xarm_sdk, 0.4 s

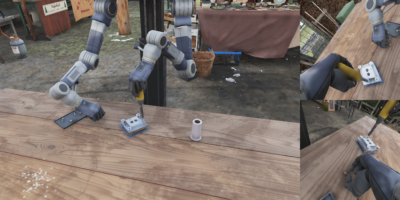R 457 -161 12, -26 -3 -96, -13 99 0, 3, tips 18 34 106, 18 60 108, 7 43 74, -10 40 66, -21 39 60. L 462 85 196, -2 3 -100, -87 50 3, 25, tips 15 -25 125, 22 -65 125, 5 -64 123, -10 -43 56, -21 -42 51. Base. Camera 1216 359 662, -81 -24 -54, -26 96 -4
right.set_servo_cartesian([456.9, -160.8, 11.6, 179.9, -15.3, -172.5])
right.set_gripper_position(28)
right.move_thumb(17.7, 33.7, 106.3)
right.move_index(18.0, 60.4, 107.7)
right.move_middle(6.7, 43.4, 74.4)
right.move_ring(-10.2, 40.4, 66.0)
right.move_little(-21.5, 38.9, 59.6)
left.set_servo_cartesian([461.9, 85.1, 196.1, 178.1, 0.7, -119.8])
left.set_gripper_position(218)
left.move_thumb(14.6, -24.6, 124.9)
left.move_index(21.9, -64.7, 124.7)
left.move_middle(5.3, -63.8, 123.4)
left.move_ring(-10.5, -43.4, 56.0)
left.move_little(-21.3, -42.0, 50.9)
base.move(0.0, 0.0, 0.0)

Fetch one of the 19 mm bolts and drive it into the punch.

right.set_servo_cartesian([454.2, -161.9, -4.6, 179.8, -14.8, -173.5])
right.set_gripper_position(29)
right.move_thumb(17.7, 33.5, 106.4)
right.move_index(18.3, 60.2, 107.6)
right.move_middle(6.6, 43.6, 73.7)
right.move_ring(-10.2, 40.5, 65.7)
right.move_little(-21.3, 39.0, 59.7)
left.set_servo_cartesian([462.0, 85.0, 197.2, 178.1, 0.7, -119.8])
left.set_gripper_position(82)
left.move_thumb(17.5, -51.1, 116.9)
left.move_index(20.7, -50.6, 119.8)
left.move_middle(5.3, -53.7, 119.2)
left.move_ring(-10.8, -42.7, 55.7)
left.move_little(-21.2, -42.0, 50.9)
